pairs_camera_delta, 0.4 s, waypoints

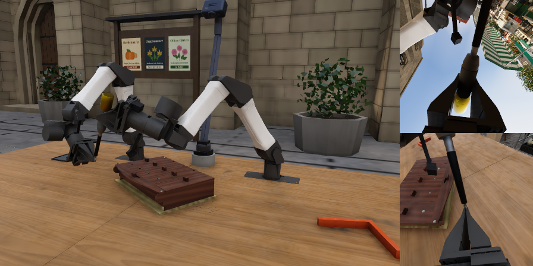R -351 84 946, 57 67 -47, -70 10 -71, 2. L -295 -49 868, -90 -43 10, -28 37 -89, 29. Camera 368, 1 -98 -19

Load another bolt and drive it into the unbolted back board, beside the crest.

R: position x=+2 y=-5 z=-1 rotation rx=-1.1 ry=+0.0 rz=-1.4 grip=-2 | L: rotation rx=+0.1 ry=+0.0 rz=-0.1 grip=-5
